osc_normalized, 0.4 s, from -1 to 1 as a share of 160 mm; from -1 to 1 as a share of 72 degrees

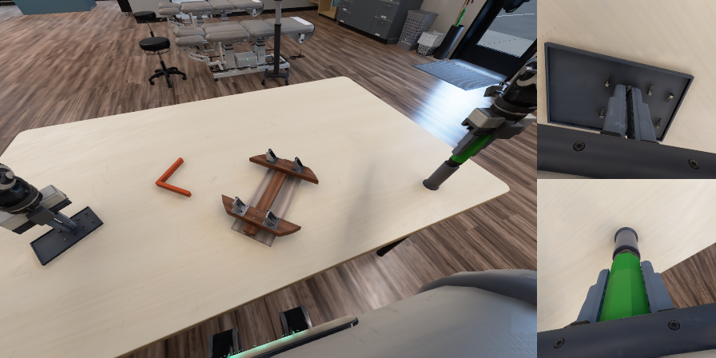R 363 -665 155, 0 -1 -100, -28 -96 1, 33. L 501 469 15, 0 0 -100, 62 -78 0, 5. Base. Head -15 50. Camera 114 -20 520, 62 -17 -77, -26 -97 0

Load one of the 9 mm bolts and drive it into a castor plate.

[-0.001, -0.003, -0.006, -0.003, -0.004, -0.001, 0.57, 0.003, 0.000, 0.000, -0.003, 0.002, 0.000, 1.00, 0.000, 0.000, 0.000, 0.000, 0.000]
